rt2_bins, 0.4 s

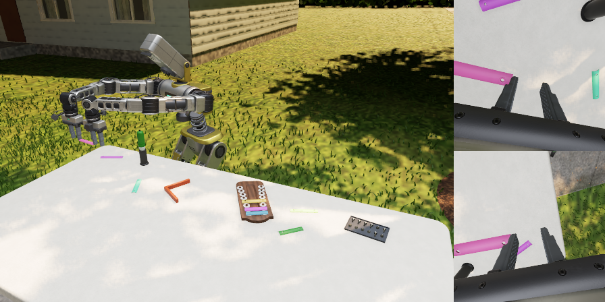R 593 -188 165, 1 -2 -100, 31 -95 2, 38. L 542 -27 165, 0 2 -100, -32 95 2, 38. Base. Camera 1077 1545 835, -60 -67 -43, -74 67 -2

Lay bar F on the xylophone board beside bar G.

0 128 127 188 128 128 128 162 127 127 188 128 128 128 162 128 128 128
